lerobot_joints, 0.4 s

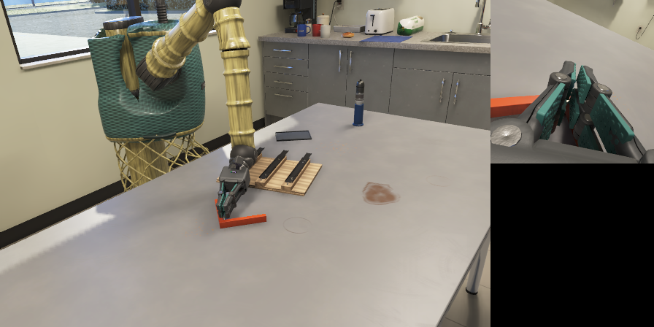R joints 131 30 -31 116 -123 -65 -5, 450 -828 811, -11 -96 -26, -99 12 0, 6. Torso joints 523. Base. Camera 678 -1735 1374, -16 89 -42, 99 15 -6
{"j1.pos": 131.1, "j2.pos": 29.8, "j3.pos": -30.8, "j4.pos": 115.9, "j5.pos": -122.6, "j6.pos": -64.7, "j7.pos": -4.7, "grip.pos": 5, "t1.pos": 522.8, "forward.pos": 0.0, "left.pos": 0.0, "turn_left.pos": 0.0}

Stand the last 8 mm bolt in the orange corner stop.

{"j1.pos": 131.3, "j2.pos": 29.9, "j3.pos": -31.1, "j4.pos": 116.1, "j5.pos": -122.9, "j6.pos": -64.6, "j7.pos": -4.4, "grip.pos": 0, "t1.pos": 522.9, "forward.pos": 0.0, "left.pos": 0.0, "turn_left.pos": 0.0}
